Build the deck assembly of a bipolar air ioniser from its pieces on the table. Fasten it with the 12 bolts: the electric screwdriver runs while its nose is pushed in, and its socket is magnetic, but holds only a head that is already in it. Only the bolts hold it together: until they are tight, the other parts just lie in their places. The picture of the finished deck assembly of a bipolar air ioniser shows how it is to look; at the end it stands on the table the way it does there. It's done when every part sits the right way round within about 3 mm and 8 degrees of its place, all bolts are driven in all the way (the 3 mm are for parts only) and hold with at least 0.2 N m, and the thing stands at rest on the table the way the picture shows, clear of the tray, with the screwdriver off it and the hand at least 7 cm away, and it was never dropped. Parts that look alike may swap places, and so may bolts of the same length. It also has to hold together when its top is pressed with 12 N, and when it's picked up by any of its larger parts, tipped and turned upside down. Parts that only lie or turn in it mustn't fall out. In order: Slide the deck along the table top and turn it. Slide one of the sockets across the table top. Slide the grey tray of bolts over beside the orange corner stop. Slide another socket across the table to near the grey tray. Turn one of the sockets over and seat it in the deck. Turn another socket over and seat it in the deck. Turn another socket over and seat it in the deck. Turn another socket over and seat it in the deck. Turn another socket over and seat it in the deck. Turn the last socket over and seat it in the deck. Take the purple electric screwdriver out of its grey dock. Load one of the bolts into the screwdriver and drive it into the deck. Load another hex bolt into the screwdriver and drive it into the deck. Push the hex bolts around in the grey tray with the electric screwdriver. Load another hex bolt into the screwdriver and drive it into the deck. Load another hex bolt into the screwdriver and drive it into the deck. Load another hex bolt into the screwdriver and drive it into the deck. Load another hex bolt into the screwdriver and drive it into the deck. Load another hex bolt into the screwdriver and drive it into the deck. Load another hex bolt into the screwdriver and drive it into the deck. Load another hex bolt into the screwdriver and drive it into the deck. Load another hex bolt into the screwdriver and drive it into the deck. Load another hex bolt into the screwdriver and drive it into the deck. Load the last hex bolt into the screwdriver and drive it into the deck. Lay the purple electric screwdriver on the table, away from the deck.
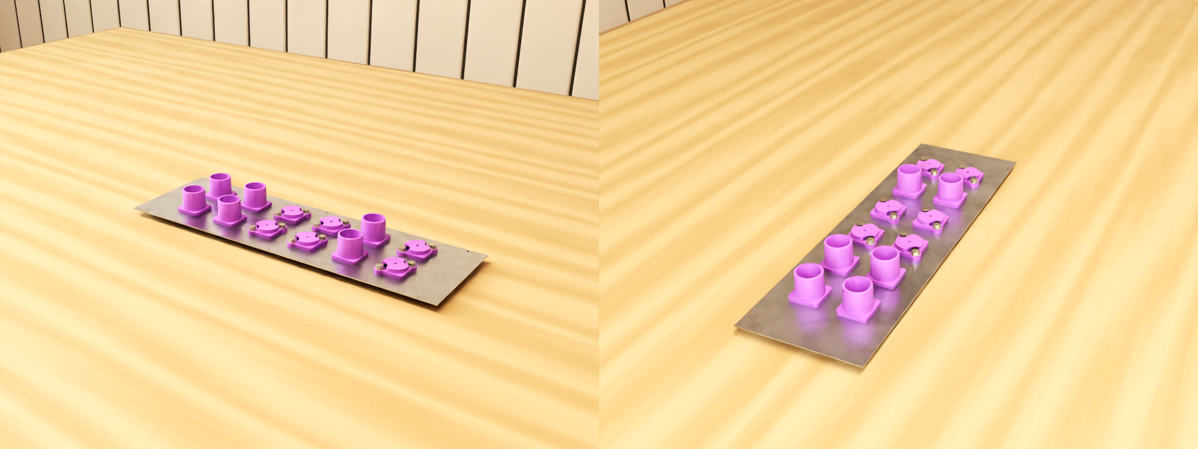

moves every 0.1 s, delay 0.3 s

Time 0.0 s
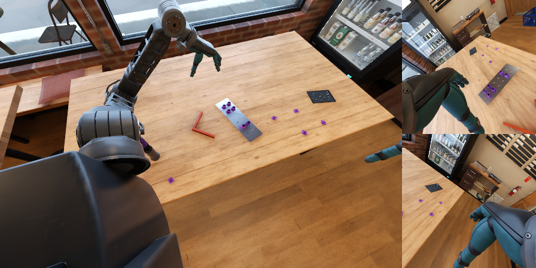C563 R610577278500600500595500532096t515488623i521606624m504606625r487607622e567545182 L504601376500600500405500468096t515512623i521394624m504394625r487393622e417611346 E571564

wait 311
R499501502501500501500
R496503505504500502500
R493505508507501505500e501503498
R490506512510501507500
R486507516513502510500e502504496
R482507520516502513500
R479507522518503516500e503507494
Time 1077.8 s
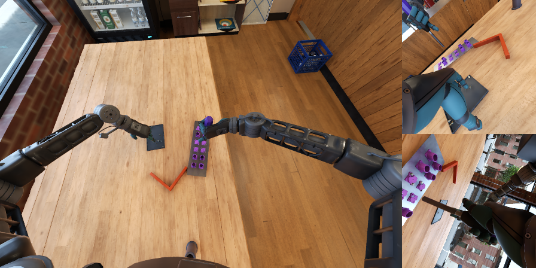C566 R497627319433529568429501429000t566595579i521530572m505527564r488529563e612579253 L427664314486599502402486512055t515501624i515406625m506457574r490460566e366591246 E507566

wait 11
Lt500498500i500502500
L503500501499506500500t500493497i500510491
L507499501498514500500t500489490i500512487
L510499501498519500500t501487484i501512484e511506516
L510499501498520500500t501490485i502510490
L510500501498520500500t501489492i501510496
L511500501497521499500t501490497i501510499
L512500501497522500500t501488499i501512500
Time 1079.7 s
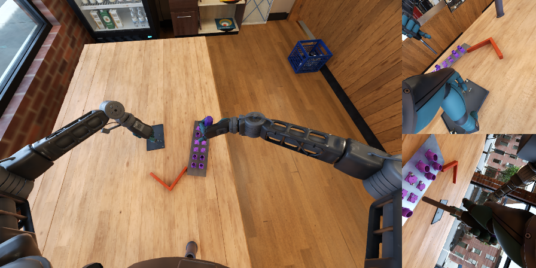C566 R497627319433529568429501429000t566595579i521530572m505527564r488529563e612579253 L430664315487599502408487537030t516485609i516424609m506457574r490460566e370593252 E507566

L512501501497522500500i501505500
L512502501497523500500i501505500
L512503501497523500500t500495500i500504500
L512504501497523500500t500501500i500504499
L512505501498523500500t501497497i502510495m500500498r500499498
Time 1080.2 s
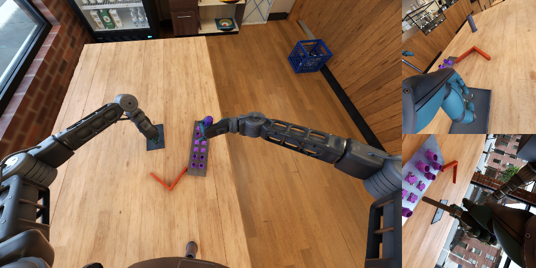C566 R497626319433529568429501429000t566595579i521530572m505527564r488529563e612578253 L437664315489599502434491575008t517470606i518437608m506457574r490460566e380597262 E507566

L512506500498524500500t501489494i503515492m501500497r500500497
L512506501497524500500t501487494i502513493m501500497r500500497e522500516
L512507501497523500500t499504503i498492504m500500499r500501500
L512506502497523500500t499504503i497490505m500500503r500500503
L512507500497522500500t499504503
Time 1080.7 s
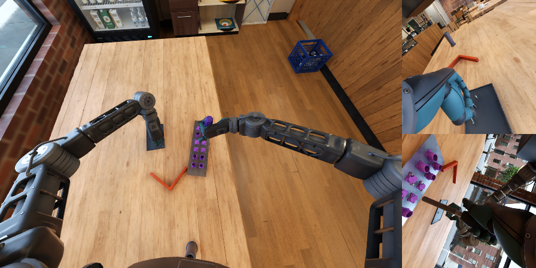C566 R497626319433529568429501429000t566595579i521530572m505527564r488529563e612578253 L443667315490600501469496595000t518462602i521450603m507457571r490460563e392600270 E507566

L512507500498520500500t500501501e519495513
L508505500499514500500
hold
L499500500500501500500
L499500500
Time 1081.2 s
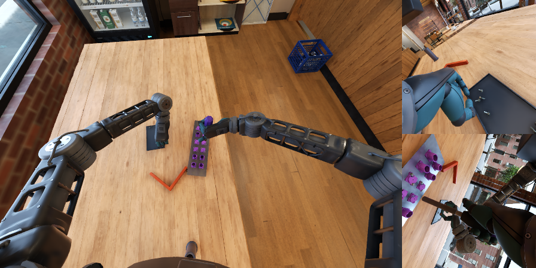C566 R497626319433529568429501429000t566595579i521530572m505527564r488529563e612578253 L449670315491600501506500600003t517466606i518440608m507457574r490460566e402599277 E507566

hold
hold
hold
hold
hold
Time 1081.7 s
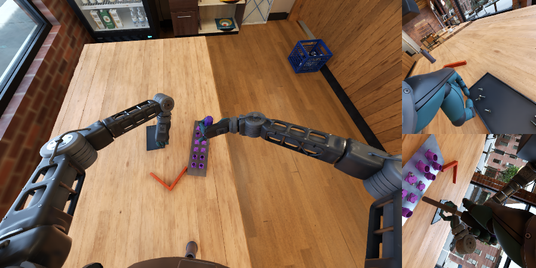C566 R497626319433529568429501429000t566595579i521530572m505527564r488529563e612578253 L449670315491600501507500600003t517466606i518440608m507457574r490460566e402599277 E507566

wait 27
L500499500500499500500t500506500i499494500
L496497500501492500500t500507501i499493500
L492495500502484500500t500505500i499495500
L489494500502480500500t499509500i499491500
L489493499502480500500t499506500i499495500e480495491
L489494499502480500500t498510503i498488503
L489494499503479500500t499504501i499495500
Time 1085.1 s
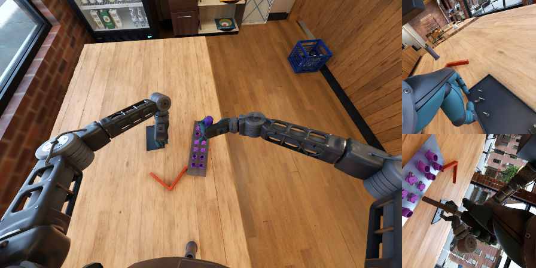C566 R497626319433529568429501429000t566595579i521530572m505527564r488529563e612578253 L446668315491600501487498599015t517474606i517432608m507457574r490460566e397598274 E507566

L489495499503478500500t499510507i499487511
L488495500502477500500t499507506i499495504
L488495500502477500500t500509511i500490512
L488495500503477500500t500506509i500495507
L488497499503476501500t500510508i500492507
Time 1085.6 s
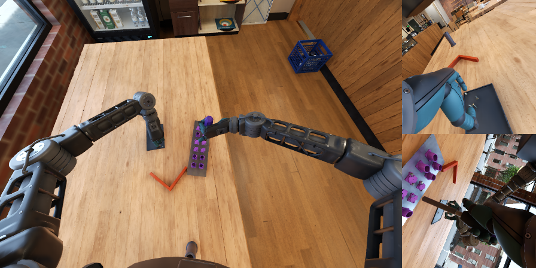C566 R497626319433529568429501429000t566595579i521530572m505527564r488529563e612578253 L441665315490599502453493588034t515486612i515417616m507457574r490460566e385596267 E507566

L487498499503476500500t500506504i500497502
L488499500503477500500t500505502i500497501e480490482
L488499500503477500500
L488500500503477500500
L488501500503477500500t500501500
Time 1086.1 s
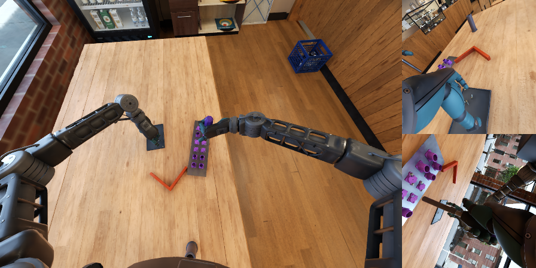C566 R497626319433529568429501429000t566595579i521530572m505527564r488529563e612578253 L434664315488599502419489558051t515498624i515407625m507457574r490460566e374593258 E507566

L488500500503478500500
L490499500502481500500
L494500500501489500500
hold
hold
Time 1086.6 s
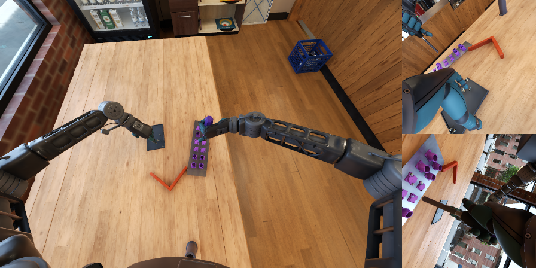C566 R497626319433529568429501429000t566595579i521530572m505527564r488529563e612578253 L427664315486599502403486519054t515500624i515406625m507457574r490460566e366588248 E507566

L500500500500500500500
hold
hold
hold
hold
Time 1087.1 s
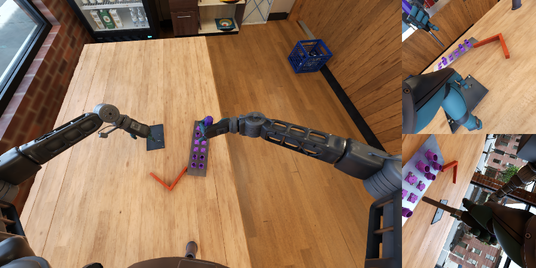C566 R497626319433529568429501429000t566595579i521530572m505527564r488529563e612578253 L426664315486599501402486512054t515501624i515406625m507457574r490460566e365588247 E507566

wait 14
L503500500500504500500t500494498i500509493
L507500500499512500500t500489492i500513487
L510500501498518500500t500487484i501513483
L511500502497520499500t501490485i502510489
L510500501497521499500t501490490i502510495
L510500500498521500500t501489496i501512499
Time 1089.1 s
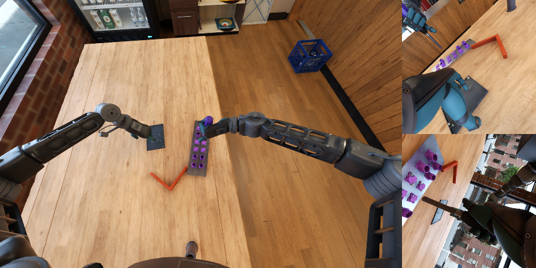C566 R497627319433529568429501429000t566595579i521530572m505527564r488529563e612578253 L428664314486599502404486524038t515491619i515419615m507457574r490460566e368590251 E507566

L511499500498521500500t501489499i501512500e516504518
L512500500497522500500t501491500i501507501
L513501501497523500500i501505500
L513502501497523500500t500494500
L513503501497523500500t500500499i500503499
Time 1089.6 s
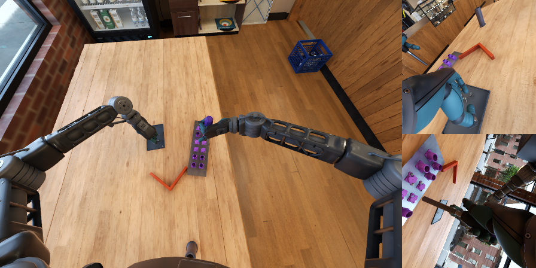C566 R497626319433529568429501429000t566595579i521530572m505527564r488529563e612578253 L435664315489599502423490564011t517473607i518437608m507457574r490460566e377594260 E507566

L512505501497524500500t500498498i501508497m500500498r500500498
L512505501498524500500t501491495i502513494m500500497r500500497
L513506500498523500500t502487494i503512493m500500497r500500497
L513508500497523500500t500501502i499493503m499500502r500500502e522502516
L512508501497523500500t499504504i498490505
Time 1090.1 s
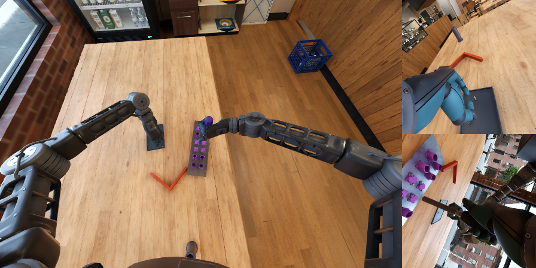C566 R497627319433529568429501429000t566595579i521530572m505527564r488529563e612579253 L441666315490599502455494589002t517468605i519444606m507457573r490460565e389597269 E507566

L511507501497522500500t499504503r500500502
L511507501498521500500t500502501
L508505501499516500500
hold
L500501500
